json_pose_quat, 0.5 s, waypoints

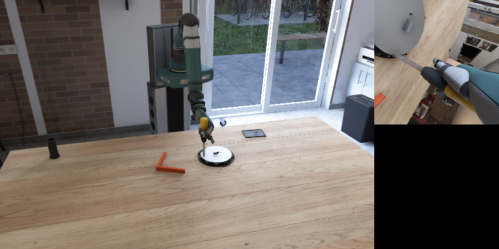R 643 -263 144, 42 -80 -42, 85 51 -12, 0, tips 64 96 79, 22 38 80, 5 35 75. Base. Camera 1623 -928 803, -76 47 -45, 53 85 -1
{"arm": {"position": [0.643, -0.263, 0.144], "rotation": [0.441, 0.389, 0.748, -0.308], "gripper": 0.000, "thumb": [0.064, 0.096, 0.079], "index": [0.022, 0.038, 0.080], "middle": [0.005, 0.035, 0.075]}, "base": [0.000, 0.000, 0.000]}

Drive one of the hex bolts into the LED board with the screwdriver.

{"arm": {"position": [0.642, -0.263, 0.141], "rotation": [0.441, 0.388, 0.749, -0.306], "thumb": [0.065, 0.096, 0.080], "index": [0.021, 0.039, 0.072], "middle": [0.006, 0.038, 0.065]}}
